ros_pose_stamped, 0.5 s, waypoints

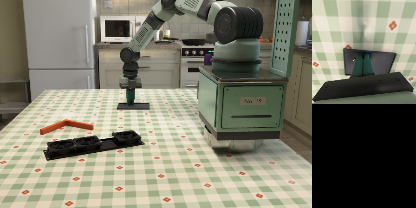R 334 -484 15, 0 0 -100, -98 -21 0, 6. Camera 362 1009 400, -10 -96 -25, -100 10 1
pose: {position: {x: 0.3345, y: -0.4842, z: 0.0151}, orientation: {x: -0.777, y: 0.630, z: 0.000, w: 0.002}}
gripper: {position: 0.0060}

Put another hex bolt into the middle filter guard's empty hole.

pose: {position: {x: 0.3393, y: -0.4139, z: 0.0532}, orientation: {x: -0.614, y: 0.784, z: 0.084, w: 0.046}}
gripper: {position: 0.0000}
